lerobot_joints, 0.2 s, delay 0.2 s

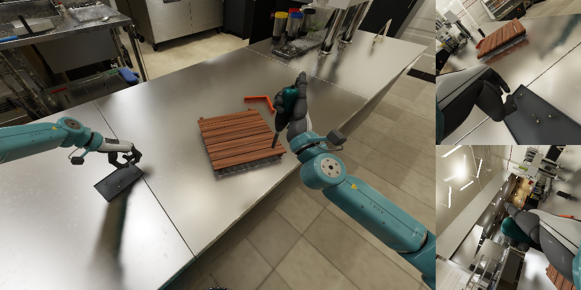R joints 28 39 -40 117 -57 -28 -160, 549 -125 348, 46 79 40, 87 -50 -3, 0, tips 66 97 78, 20 29 82, 5 25 66. L joints 84 44 -116 52 -27 49 103, 549 321 32, -15 -10 -98, -56 83 0, 1, tips 17 -35 106, 18 -58 108, 6 -44 75. Torso joints 297. Base. Head 0 48. Camera 151 0 591, 67 0 -74, 0 -100 0
{"right_j1.pos": 28.2, "right_j2.pos": 39.0, "right_j3.pos": -39.9, "right_j4.pos": 117.4, "right_j5.pos": -57.5, "right_j6.pos": -27.7, "right_j7.pos": -160.0, "right_grip.pos": 0, "right_thumb_x.pos": 65.9, "right_thumb_y.pos": 96.5, "right_thumb_z.pos": 77.8, "right_index_x.pos": 19.7, "right_index_y.pos": 29.3, "right_index_z.pos": 81.7, "right_middle_x.pos": 4.7, "right_middle_y.pos": 25.2, "right_middle_z.pos": 65.9, "left_j1.pos": 84.2, "left_j2.pos": 43.6, "left_j3.pos": -116.1, "left_j4.pos": 51.6, "left_j5.pos": -27.2, "left_j6.pos": 48.6, "left_j7.pos": 102.9, "left_grip.pos": 1, "left_thumb_x.pos": 17.4, "left_thumb_y.pos": -35.5, "left_thumb_z.pos": 106.4, "left_index_x.pos": 18.4, "left_index_y.pos": -58.3, "left_index_z.pos": 108.0, "left_middle_x.pos": 6.5, "left_middle_y.pos": -43.8, "left_middle_z.pos": 74.5, "t1.pos": 297.4, "forward.pos": 0.0, "left.pos": 0.0, "turn_left.pos": 0.0, "pan.pos": -0.1, "tilt.pos": 48.1}

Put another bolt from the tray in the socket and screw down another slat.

{"right_j1.pos": 28.5, "right_j2.pos": 39.3, "right_j3.pos": -40.2, "right_j4.pos": 117.6, "right_j5.pos": -56.7, "right_j6.pos": -27.9, "right_j7.pos": -160.6, "right_grip.pos": 0, "right_thumb_x.pos": 64.6, "right_thumb_y.pos": 96.0, "right_thumb_z.pos": 79.5, "right_index_x.pos": 20.7, "right_index_y.pos": 29.6, "right_index_z.pos": 70.1, "right_middle_x.pos": 5.5, "right_middle_y.pos": 29.1, "right_middle_z.pos": 60.1, "left_j1.pos": 83.9, "left_j2.pos": 44.1, "left_j3.pos": -116.3, "left_j4.pos": 53.3, "left_j5.pos": -27.2, "left_j6.pos": 46.3, "left_j7.pos": 104.1, "left_grip.pos": 0, "left_thumb_x.pos": 17.3, "left_thumb_y.pos": -35.6, "left_thumb_z.pos": 106.4, "left_index_x.pos": 18.0, "left_index_y.pos": -58.2, "left_index_z.pos": 108.2, "left_middle_x.pos": 6.5, "left_middle_y.pos": -43.9, "left_middle_z.pos": 74.7, "t1.pos": 297.5, "forward.pos": -0.3, "left.pos": 0.4, "turn_left.pos": 0.0, "pan.pos": -0.1, "tilt.pos": 48.0}
